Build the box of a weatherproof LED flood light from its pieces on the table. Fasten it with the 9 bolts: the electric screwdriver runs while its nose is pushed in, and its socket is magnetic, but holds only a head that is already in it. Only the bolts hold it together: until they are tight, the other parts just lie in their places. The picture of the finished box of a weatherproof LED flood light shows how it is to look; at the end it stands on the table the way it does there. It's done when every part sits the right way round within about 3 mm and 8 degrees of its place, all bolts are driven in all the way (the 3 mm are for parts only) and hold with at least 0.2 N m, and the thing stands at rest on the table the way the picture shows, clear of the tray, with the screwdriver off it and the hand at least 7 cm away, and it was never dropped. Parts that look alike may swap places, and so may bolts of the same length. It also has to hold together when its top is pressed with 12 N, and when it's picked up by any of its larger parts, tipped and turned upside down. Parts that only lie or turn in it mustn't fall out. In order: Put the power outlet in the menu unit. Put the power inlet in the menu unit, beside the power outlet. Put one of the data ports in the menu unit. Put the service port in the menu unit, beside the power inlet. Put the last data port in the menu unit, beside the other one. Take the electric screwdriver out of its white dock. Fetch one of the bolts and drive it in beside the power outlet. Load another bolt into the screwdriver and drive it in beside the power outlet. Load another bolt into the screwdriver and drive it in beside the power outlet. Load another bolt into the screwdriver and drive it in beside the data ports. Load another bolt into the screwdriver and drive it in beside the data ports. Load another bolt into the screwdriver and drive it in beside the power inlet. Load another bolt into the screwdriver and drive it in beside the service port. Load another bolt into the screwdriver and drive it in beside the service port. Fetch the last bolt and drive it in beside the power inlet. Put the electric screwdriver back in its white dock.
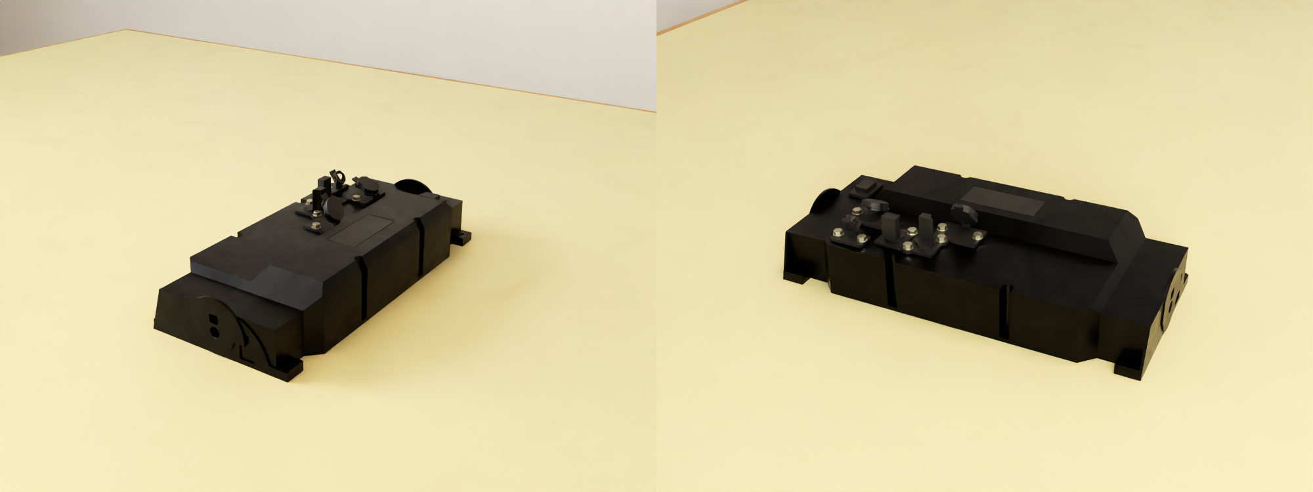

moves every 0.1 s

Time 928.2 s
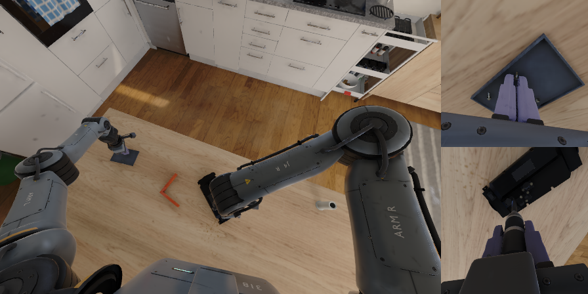C568 R504664251500600498491502600030e564562279 L353711326483598493538500408006e378601272 E510568

L504495493
L505497490
L506499489
L506502491
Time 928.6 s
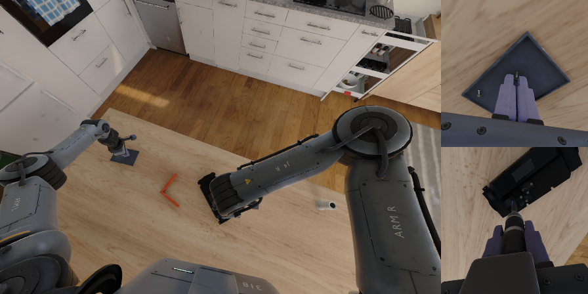C568 R504664251500600498491502600030e564562279 L355710322483598493538500407006e373599267 E510568

L503505494
L502505498
L501504500500500500504
L500502500
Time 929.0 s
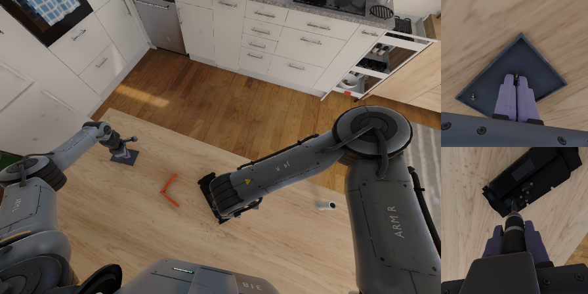C568 R504664251500600498491502600030e564562279 L356712320483598493538500407006e372600266 E510568

hold
L500497500
L500494500
L500490501
